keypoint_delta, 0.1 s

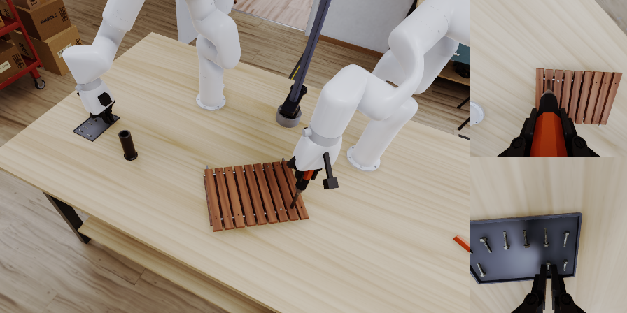R -425 857 850, 16 99 -5, 52 -4 85, 8. L 242 649 479, 1 100 1, -97 1 -23, 31. Camera 887, 6 78 62, 100 -8 0

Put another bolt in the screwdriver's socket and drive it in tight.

R500502500504500507496500494 L500495500530501507470501493
